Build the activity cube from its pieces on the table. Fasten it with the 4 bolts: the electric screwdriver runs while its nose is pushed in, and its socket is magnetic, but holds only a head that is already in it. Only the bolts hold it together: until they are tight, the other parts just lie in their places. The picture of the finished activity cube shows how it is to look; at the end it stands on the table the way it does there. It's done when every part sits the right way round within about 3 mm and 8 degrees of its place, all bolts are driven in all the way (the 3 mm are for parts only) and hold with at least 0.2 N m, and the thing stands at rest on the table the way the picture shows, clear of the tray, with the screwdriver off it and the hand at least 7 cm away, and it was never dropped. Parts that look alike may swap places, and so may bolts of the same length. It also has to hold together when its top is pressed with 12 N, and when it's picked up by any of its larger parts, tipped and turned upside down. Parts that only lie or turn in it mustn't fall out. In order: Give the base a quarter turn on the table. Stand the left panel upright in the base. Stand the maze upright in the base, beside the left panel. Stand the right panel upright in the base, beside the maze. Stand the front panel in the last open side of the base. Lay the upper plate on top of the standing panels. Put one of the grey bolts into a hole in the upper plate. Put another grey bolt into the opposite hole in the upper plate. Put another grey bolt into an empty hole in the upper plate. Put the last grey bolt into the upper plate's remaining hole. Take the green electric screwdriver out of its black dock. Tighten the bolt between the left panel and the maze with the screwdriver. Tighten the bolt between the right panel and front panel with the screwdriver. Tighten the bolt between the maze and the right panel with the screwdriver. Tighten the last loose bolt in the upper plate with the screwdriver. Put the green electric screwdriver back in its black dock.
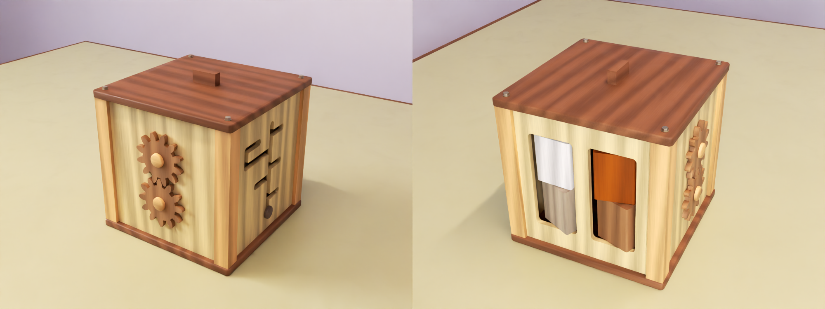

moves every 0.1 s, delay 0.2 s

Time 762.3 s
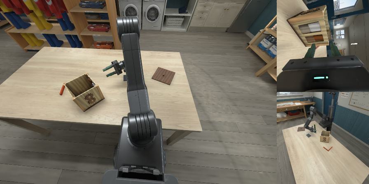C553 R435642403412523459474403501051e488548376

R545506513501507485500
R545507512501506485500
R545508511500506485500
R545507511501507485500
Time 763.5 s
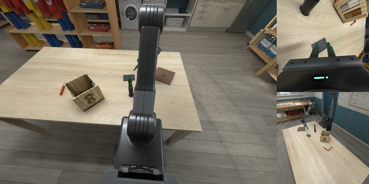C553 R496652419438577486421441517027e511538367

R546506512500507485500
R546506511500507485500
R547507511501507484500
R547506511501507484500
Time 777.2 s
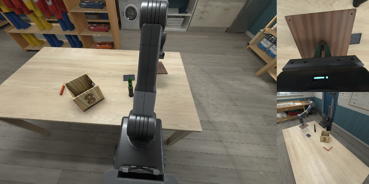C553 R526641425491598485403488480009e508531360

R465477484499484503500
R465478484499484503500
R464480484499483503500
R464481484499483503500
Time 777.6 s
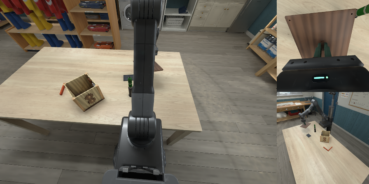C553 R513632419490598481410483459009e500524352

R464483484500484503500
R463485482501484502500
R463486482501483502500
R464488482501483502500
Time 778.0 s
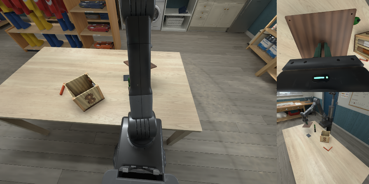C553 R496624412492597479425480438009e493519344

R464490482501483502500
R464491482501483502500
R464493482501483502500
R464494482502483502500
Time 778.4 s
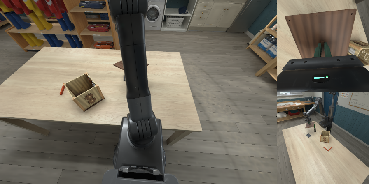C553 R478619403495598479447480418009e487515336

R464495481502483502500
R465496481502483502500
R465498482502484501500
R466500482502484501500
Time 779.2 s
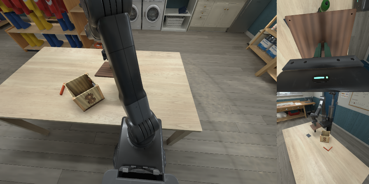C553 R446618388502599485497485401009e476512324

R467504479503483501500
R468504479502483501500
R468504478502483502500
R467505478503484503500
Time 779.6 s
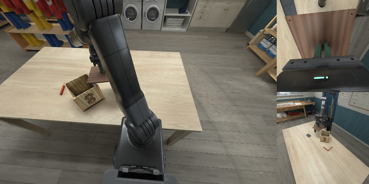C553 R432621380503599490521489403009e471512319

R468505477503484502500
R469505476503483502500
R470506476503484502500
R473506476503485502500
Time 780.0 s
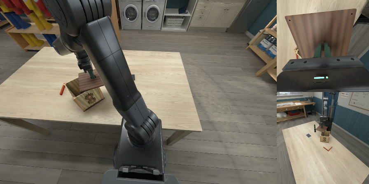C553 R418623370503600495545494411009e465513314

R477505478502486502500
R481504482501489502500
R490502490501494501500
hold
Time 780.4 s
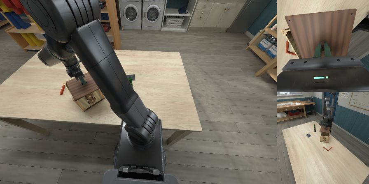C553 R406626360501600499564499424009e461513311

hold
hold
hold
hold
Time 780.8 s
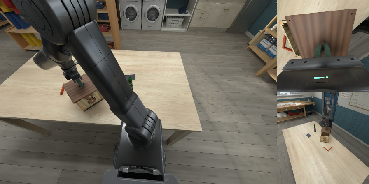C553 R404627358501600500567500426009e461513310

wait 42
R498499502
R492501508
R487504514
R484505518
R483506519
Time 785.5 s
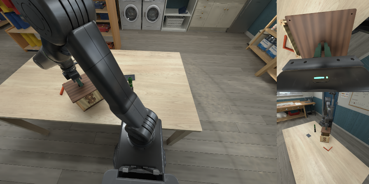C553 R400628362501600500567499426009e457515313

R484507518
R487508514500500501500
R492509509
R496509505
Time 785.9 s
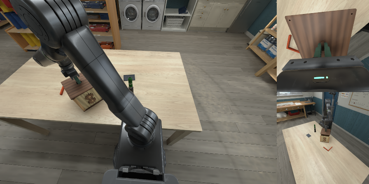C553 R393632370501600499567499426009e450521318

R499507502
R501504500
R501502499
R501501499
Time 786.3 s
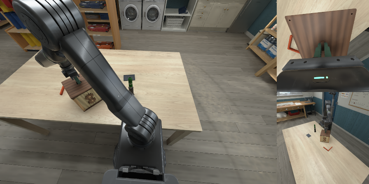C553 R392635371500600500567500426009e448523320

R501500500
hold
hold
R500499500
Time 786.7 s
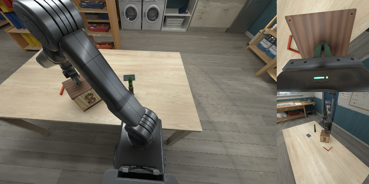C553 R392636371500600500567500426009e447523320

R500499499
R500500498
R501500498
R502500499
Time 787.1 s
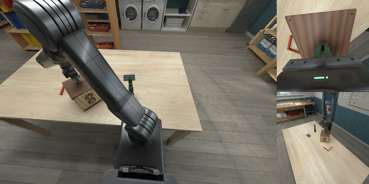C553 R392636371500600500567500426009e447523320

hold
R502499500
R502500501
R501500501
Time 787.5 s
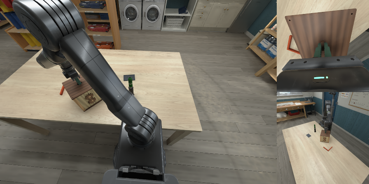C553 R392636371500600500567500426009e447523320

R500500501
R499500501
R499500500
R499500499
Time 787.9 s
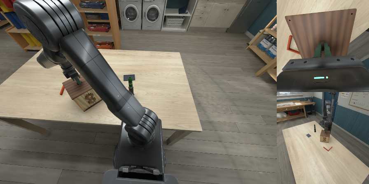C553 R392637371500600499567499425009e447524321

R500501498
R501501498
hold
R501500499
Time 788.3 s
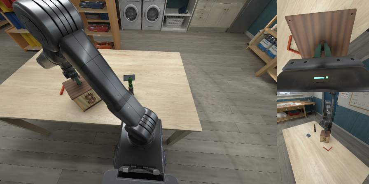C553 R392637371500600500567500425009e447523321

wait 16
R501501499500500500515
hold
hold
hold
hold
hold
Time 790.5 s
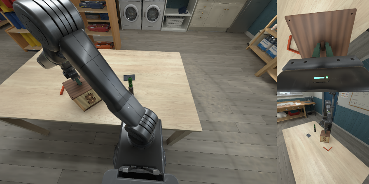C553 R392637371500600500567500425024e447524321

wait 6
R501496500
R501489500
R501482499
R501477499
R501476499
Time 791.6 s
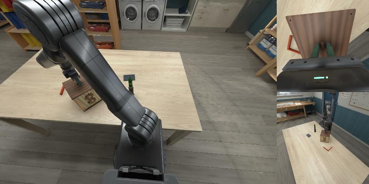C553 R392634371500600500567500426024e449522320

R501479500
R501483500
R501491500
hold
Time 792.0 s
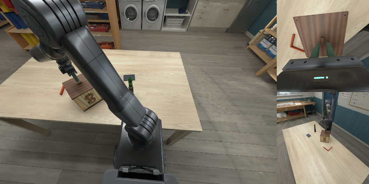C553 R392625371500600500567500426024e452519318

hold
hold
hold
hold
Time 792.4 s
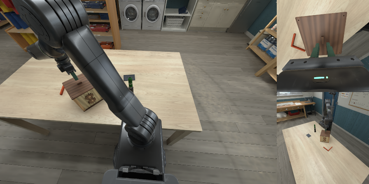C553 R392624371500600500567500426024e452519318

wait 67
R503499501500500500486
R512499509501501498500
R523500518502503496500
R531502524502505496500
R536504528502506495500
R538508529502506495500
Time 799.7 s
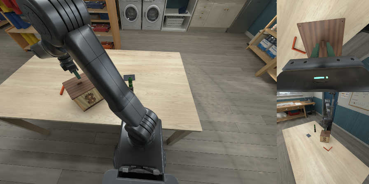C553 R399624377504600501564499423012e454519320

R538513528502507496500
R539517527502508497500
R538520526502508498500
R537523525501508499500
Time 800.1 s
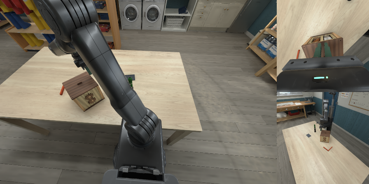C553 R417630391511599503554497416010e457520328

R535525525501509500500
R534527524501509501500
R533528523501509502500
R532529523500509502500
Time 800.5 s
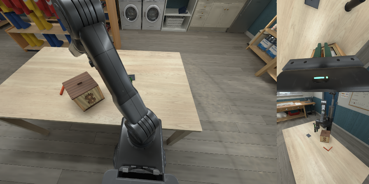C553 R431640401511599503544497410010e459524338

R531529523500509502500
R531529523501509503500
R532528522501509503500
R533527522500508503500
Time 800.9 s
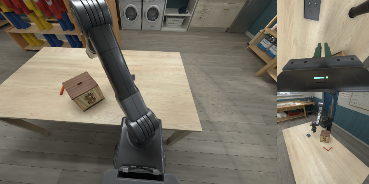C553 R445653412508600501531498405010e462531350

R533527522500508503500
R533526522500508503500
R532524520500508503500
R528520518501507503500
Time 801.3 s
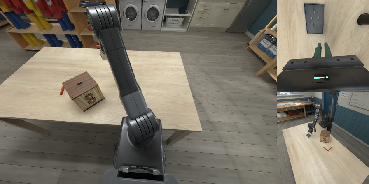C553 R459666422504600500518499402010e468540363

R523516514501505502500
R513509508
hold
hold
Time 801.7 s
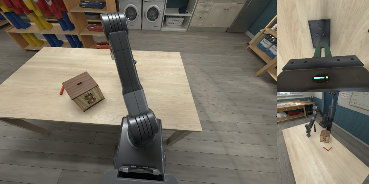C553 R470675429500600500509500400010e474546370

hold
hold
hold
hold
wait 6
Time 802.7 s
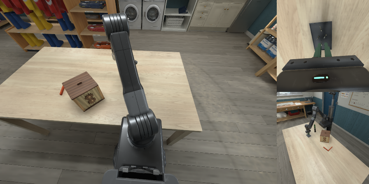C553 R470675430500600500509500400010e474545370

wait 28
R501499500500502500500
R502499502500506500500
R502498503500509500500
R502498503500512501500
R503498503500514501500
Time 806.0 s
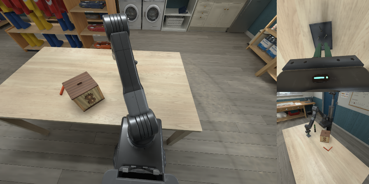C553 R471675431500600500501500400010e474546370

R503499503500515500500
R501499502500516499500
R501499501500516500500
R501500502500515500500
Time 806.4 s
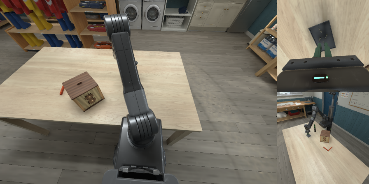C553 R472674432500600500478500402010e474546371

R502500504500515500500
R501500505500514500500
R502501505500512500500
R502501504500509500500
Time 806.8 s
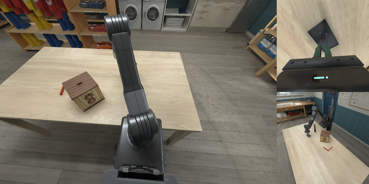C553 R472675434500600500456500410010e475548372

R501500502
R500499500501501500500
hold
R501499499500500500500
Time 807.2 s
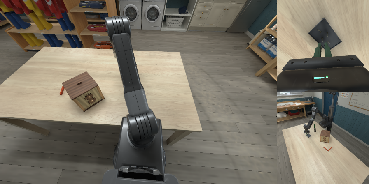C553 R472675435500600500449500414010e475548372

hold
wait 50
R501500499
R504503497
R508507495
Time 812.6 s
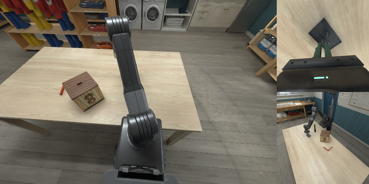C553 R472675436500600500449500414010e475549373

R510509495
R509510495
R507509495
R505508497
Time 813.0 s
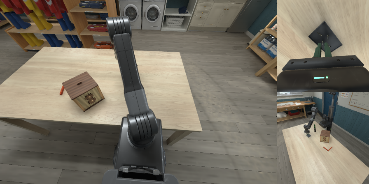C553 R476679434500600500449500414010e476550374

R503506498
R501504499
R500503499
R500503500
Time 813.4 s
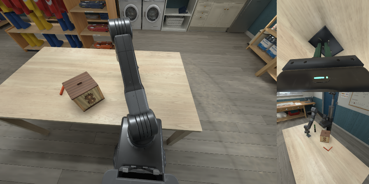C553 R477682433500600500449500414010e477551375

hold
hold
hold
hold
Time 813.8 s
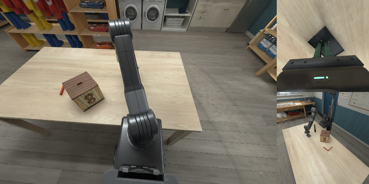C553 R477683433500600500449500414010e476552376

hold
hold
hold
hold
hold
R500501499500500500490
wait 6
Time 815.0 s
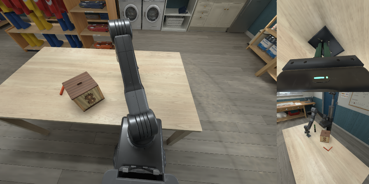C553 R477683433500600500449500414006e476552376

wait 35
R500498499
R499492497500499499500
R496483494501497498500
R492478490501494496500
R488477485501491494500
R484476482502488493500
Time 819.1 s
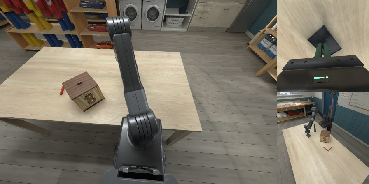C553 R474676430505600501455503411006e475547371

R481476480503487492500
R480476479503486491500
R480475478503485491500
R480474477503485492500
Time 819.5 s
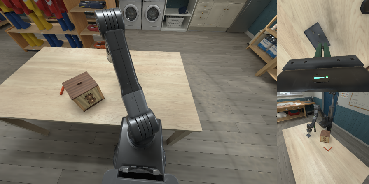C553 R467667423515599507472511404006e468538361

R480474477503485492500
R481474477504485492500
R481474477504485493500
R480473477504485493500
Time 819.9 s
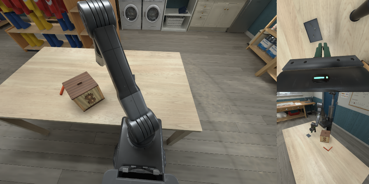C553 R458655413525595517497518402006e462529347

R480473476504485493500
R481473475504485493500
R481473475504486493500
R481473476504486493500
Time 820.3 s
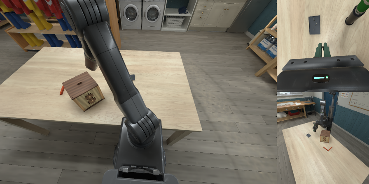C553 R449643402530591529523523405006e461521333

R480473476505486492500
R479475476505486492500
R478476476505485492500
R478479477504485492500
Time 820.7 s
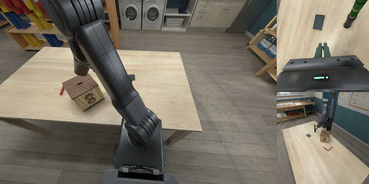C553 R438630390533583544548526416006e461516320

R477482477504486491500
R475486477505486491500
R474488477505486491500
R474492477504486492500
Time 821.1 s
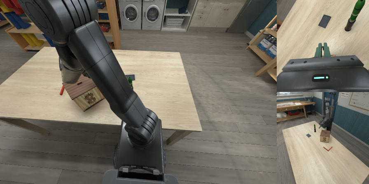C553 R428623381533576556567523429006e460514310

R473496477504486492500
R472499476505485491500
R472502475505485491500
R473505475504485492500
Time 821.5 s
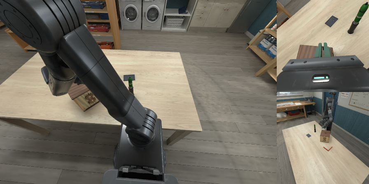C553 R415621371529567568584517448006e454515304

R473507474504485493500
R474509473504485493500
R475510473504485493500
R476511473504486494500
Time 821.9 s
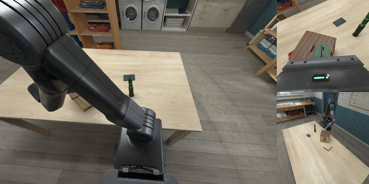C553 R401625358518558579596508473006e446519298

R478511473503486494500
R482510476502488495500
R487508482502491496500
R494504491501495498500
